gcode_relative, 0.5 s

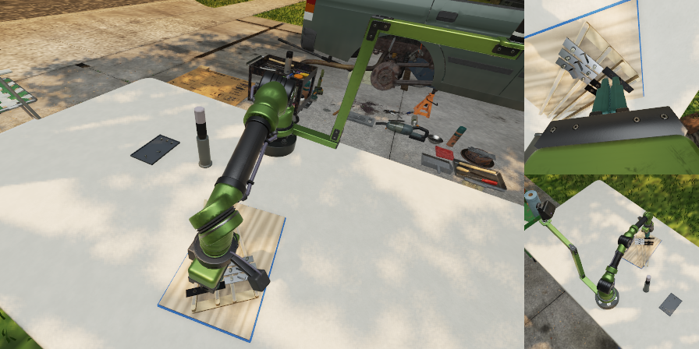R 574 132 70, 1 -8 -100, 99 11 0, 6. Camera 721 275 562, -66 -29 -69, -47 88 8

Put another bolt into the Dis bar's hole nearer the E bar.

G91 G1 X0.1 Y0.3 Z-3.2 A-0.2 B-0.2 C0.0 S0.0
